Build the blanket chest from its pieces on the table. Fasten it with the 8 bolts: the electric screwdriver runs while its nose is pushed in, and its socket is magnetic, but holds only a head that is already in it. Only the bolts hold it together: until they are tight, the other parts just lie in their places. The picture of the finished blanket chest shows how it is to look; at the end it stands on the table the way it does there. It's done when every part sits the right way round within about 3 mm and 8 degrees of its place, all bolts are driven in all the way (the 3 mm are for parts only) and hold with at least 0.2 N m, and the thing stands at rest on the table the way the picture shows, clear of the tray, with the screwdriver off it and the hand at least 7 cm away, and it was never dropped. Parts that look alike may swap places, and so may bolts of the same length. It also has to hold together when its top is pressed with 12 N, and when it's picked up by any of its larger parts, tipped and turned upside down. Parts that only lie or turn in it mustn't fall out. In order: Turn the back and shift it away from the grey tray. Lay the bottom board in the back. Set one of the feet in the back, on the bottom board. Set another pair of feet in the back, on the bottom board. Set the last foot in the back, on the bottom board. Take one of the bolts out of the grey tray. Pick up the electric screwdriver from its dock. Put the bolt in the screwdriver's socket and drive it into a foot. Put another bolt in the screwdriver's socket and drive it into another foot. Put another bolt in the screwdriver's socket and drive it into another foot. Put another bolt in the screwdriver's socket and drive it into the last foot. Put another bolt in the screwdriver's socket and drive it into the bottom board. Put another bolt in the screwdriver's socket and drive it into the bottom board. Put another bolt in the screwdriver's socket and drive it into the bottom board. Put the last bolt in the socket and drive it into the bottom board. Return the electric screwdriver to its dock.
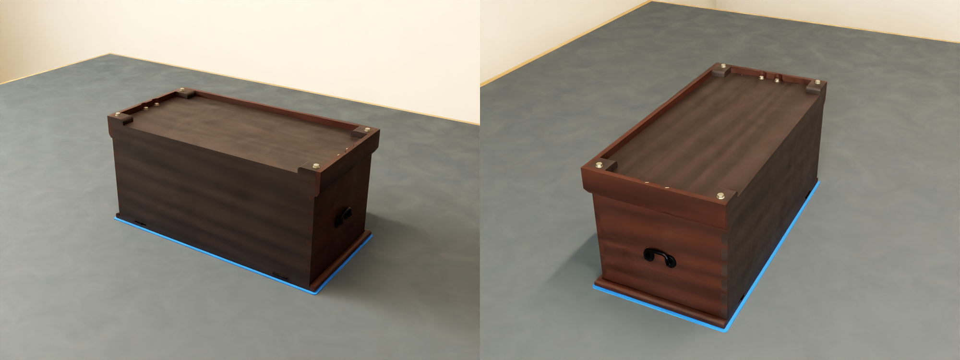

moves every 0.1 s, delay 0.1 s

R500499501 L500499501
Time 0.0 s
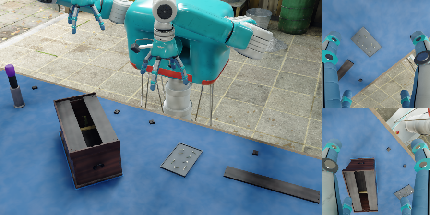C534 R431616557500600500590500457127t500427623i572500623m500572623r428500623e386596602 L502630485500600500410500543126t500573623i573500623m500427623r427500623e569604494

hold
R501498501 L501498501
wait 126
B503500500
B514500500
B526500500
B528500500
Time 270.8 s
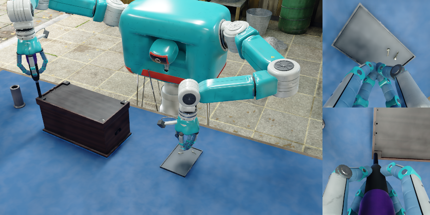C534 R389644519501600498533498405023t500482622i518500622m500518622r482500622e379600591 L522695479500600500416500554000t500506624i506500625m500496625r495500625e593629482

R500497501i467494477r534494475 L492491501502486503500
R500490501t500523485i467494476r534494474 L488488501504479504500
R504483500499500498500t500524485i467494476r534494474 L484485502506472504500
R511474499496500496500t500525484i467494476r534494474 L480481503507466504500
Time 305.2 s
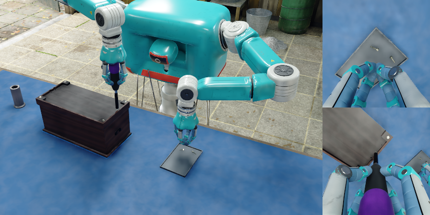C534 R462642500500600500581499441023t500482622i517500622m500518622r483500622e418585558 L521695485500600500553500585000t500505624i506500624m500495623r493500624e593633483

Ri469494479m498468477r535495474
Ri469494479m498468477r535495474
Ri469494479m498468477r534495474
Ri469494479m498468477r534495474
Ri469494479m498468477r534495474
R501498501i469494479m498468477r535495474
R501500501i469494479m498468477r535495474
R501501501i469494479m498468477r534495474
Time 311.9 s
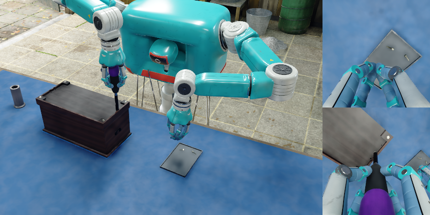C534 R462643499504600499581496441023t500482622i518500622m500518622r483500622e416586558 L512687485488599502560506580000t500505624i506500624m500495623r493500624e591632482

R478481492496500472500i469494479m498468477r534495475 L460466500499511516500
R476488489495500467500i469494479m498468477r534495475 L461467500499511516500
R478497488494500465500i469494479m498468477r534495475e460539514 L464468500499510516500
R484503489494500468500i469494479m498468477r534495475 L469472501498509514500
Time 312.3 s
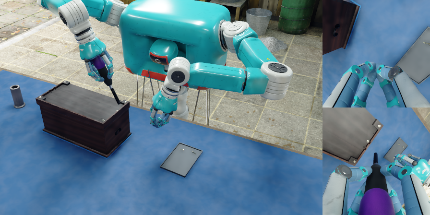C534 R454635495542590493572462442023t500482622i518500622m500518622r483500622e401594564 L494673485465593506569522569000t500505624i506500624m500495623r493500624e585631481

R492507491495500474500i469494479m498468477r534495475 L476478501498507511500
R498509493496500481500i469494479m498468477r534495475 L484485500499504508500
R502507496498500489500i469494479m498468477r534495475e494524499 L492491501499502504500
R504503499499500496500i469494479m498468477r534495475 L498496501
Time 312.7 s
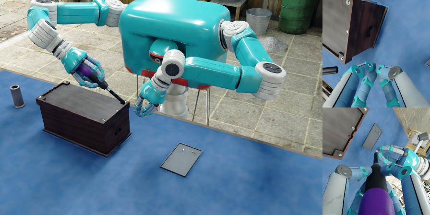C534 R450638491574565487550432446023t500482622i518500622m500518622r483500622e391610567 L483663485450586508571535561000t500505624i506500624m500495623r493500624e580630480

Rt500524485i469494479m498468477r534495475
R501499501i469494479m498468477r534495475
R500498501500500500500i469494479m498468477r534495475 L501499501500500501500
Ri469494479m498468477r534495475
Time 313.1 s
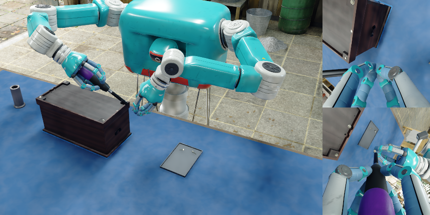C534 R451639490577563487548430447023t500482622i518500622m500518622r483500622e390614567 L482662485449586508571536560000t500505624i506500624m500495623r493500624e580630480

Ri469494479m498468477r534495475 L501498501
Ri469494479m498468477r534495475
Ri469494479m498468477r534495475
Ri469494479m498468477r534495475
Ri469494479m498468477r534495475
Ri469494479m498468477r534495475
Ri469494479m498468477r534495475
Ri469494479m498468477r534495475
Ri469494479m498468477r534495475
Ri469494479m498468477r534495475
Ri469494479m498468477r534495475
Ri469494479m498468477r534495475
Ri469494479m498468477r534495475
Ri469494479m498468477r534495475
R502504500500500498500i469494479m498468477r534495475
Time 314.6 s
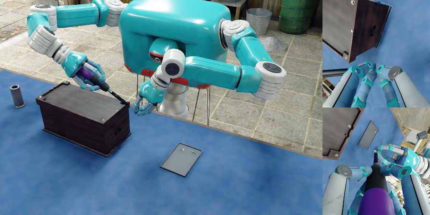C534 R451639490577562487548430447023t500482622i518500622m500518622r483500622e390614567 L482662485449585508571537560000t500505624i506500624m500495623r493500624e581630480

R505514500500500494500i469494479m498468477r534495475
R506515500499500494500i469494479m498468477r534495475
R506509500i469494478m498468477r534495475
R506502500i469494478m498468477r534495475
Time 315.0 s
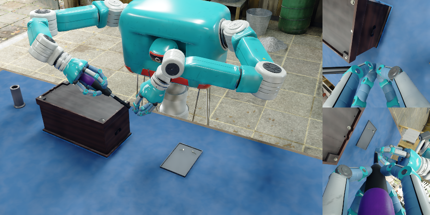C534 R453645489581557486543427447023t500482622i518500622m500518622r483500622e390619566 L482662485449585508571537560000t500505624i506500624m500495623r493500624e581630480

R505500500i469494478m498468477r534495475
R503500500i469494478m498468477r534495475
R502499501i469494478m498468477r534495475
R502498501508505499500i469494479m498468478r533495476 Lt500485490i480500487m500519487r521500486
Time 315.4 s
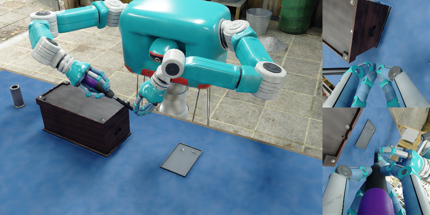C534 R454645489581557486543426448023t500482622i518500622m500518622r483500622e390620566 L482662485449586508571537560000t500505624i506500624m500495623r493500624e581630480

R501498501520514497500i469494479m498468478r533495476e500502499
R501499501527520495500i469494478m498468477r534495475 Lt500484490m500520487e499500499
R501499501530521495500i469494478m498468477r534495475e500504500 Lt500482488i477500484m500522484r524500483
R502496501529521495500i469494478m498468477r534495475
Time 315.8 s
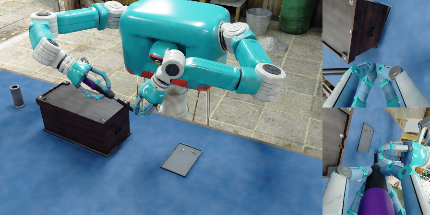C534 R454646489581557486528441424023t500482622i518500622m500518622r483500622e390620566 L482663485449586509571536560000t500505624i506500624m500495624r493500624e580631480

R502501502530521495500i469494479m498468478r533495476
R501498501529521495500i469494479m498468478r533495476e500499501
R501499501529521495500t500524484i469494479m498468477r533495476 Lt500482489
R502497501514510499500i469494478m498468477r534495475e502503498
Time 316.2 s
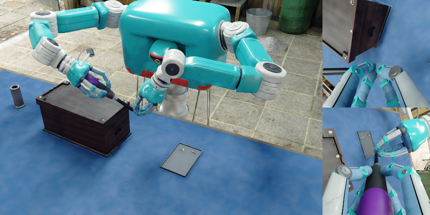C534 R455646489581557485496480402023t500482622i517500622m500518622r482500622e390620566 L482662485449586508571537560000t500505624i506500624m500495624r493500624e581629480

R504496500491492507500i469494478m498468477r534495475 Le498505499
R506492500477481512500i469494479m498468477r533495476
R507492500474477513500i469494479m498468477r533495476e508493493
R508490500474475512500i469494479m498468478r533495476 Le499499500
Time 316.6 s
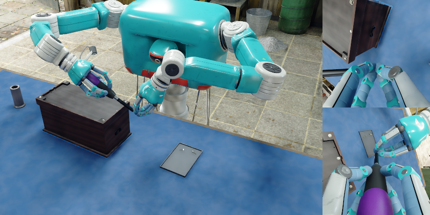C534 R456645489577563486501477403023t500482622i517500622m500518622r482500622e391621564 L482663485449586509571536560000t500505624i506500624m500495624r493500624e581630480

R507493501474474512500i469494479m498468478r534495476e509495492
R505498500481481509500i469494479m498468478r533495476 Le499504499
R503495500491491504500i469494479m498468478r533495476e503495498
R501501502t500523485i469494478m498468477r533495475
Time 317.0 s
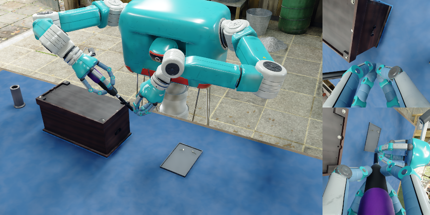C534 R458641488570570487538448423023t500482622i518500622m500518622r483500622e394618561 L482662484449585508571537560000t500505624i506500624m500495624r493500624e581629480

R500494501i469494479m498468478r534495476
R499499502t500524485i469494479m498468478r534495476
Ri469494479m498468478r534495476
Ri469494479m498468478r534495475
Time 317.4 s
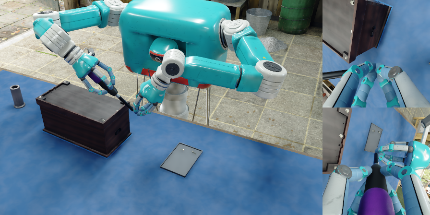C534 R458642488570571488540448425023t500482622i517500622m500518622r482500622e395618561 L482662485449585508571537560000t500505624i506500624m500495624r493500624e581629480

Ri469494478m498468477r534495474
Ri469494479m498468478r534495475
Ri469494479m498468478r534495475
R500497502i469494479m498468478r534495475
